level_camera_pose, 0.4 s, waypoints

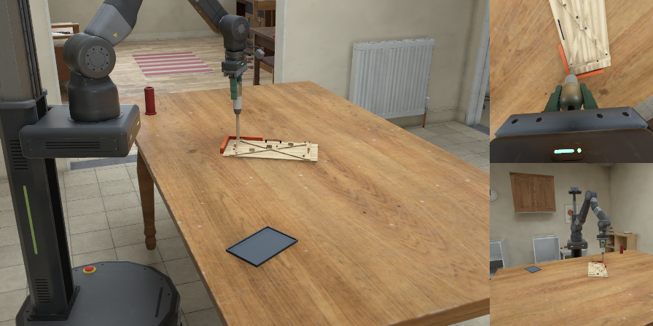R -27 483 1734, 2 100 1, -32 1 -95, 34. Base. Camera 1420, 0 39 92, 100 0 0
R493621683502600501468501405034 B500500500

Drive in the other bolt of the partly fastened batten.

R493622683501600501468501405001
